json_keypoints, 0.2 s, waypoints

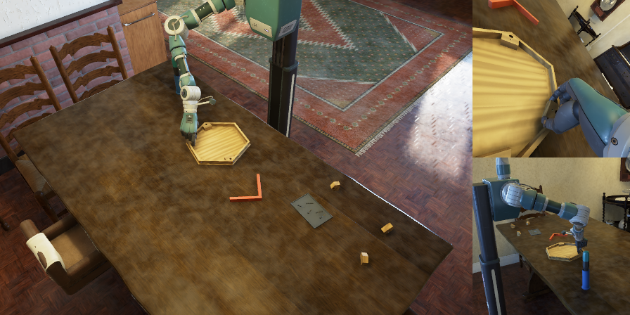R 550 24 787, 1 -1 -100, 73 68 0, 22, tips 15 22 124, 15 72 125, 6 45 63, -10 43 56, -22 42 51. Base. Camera 1261 1110 2011, -46 -51 -72, -73 68 -2
{"arm": {"points": [549.2, 25.2, 907.4, 535.2, 9.6, 787.4, 565.7, 38.2, 787.4], "thumb": [15.0, 21.7, 124.2], "index": [14.8, 71.9, 125.0], "middle": [6.2, 44.8, 62.9], "ring": [-10.1, 42.9, 55.7], "little": [-21.7, 41.9, 50.9]}, "base": [0.0, 0.0, 0.000]}

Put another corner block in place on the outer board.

{"arm": {"points": [549.9, 24.6, 906.0, 542.1, 14.7, 786.1, 560.2, 31.6, 786.0], "thumb": [15.1, 31.8, 122.4], "index": [16.0, 61.8, 123.2], "middle": [6.2, 44.8, 62.8], "ring": [-10.6, 42.7, 55.8], "little": [-21.4, 41.8, 51.0]}}
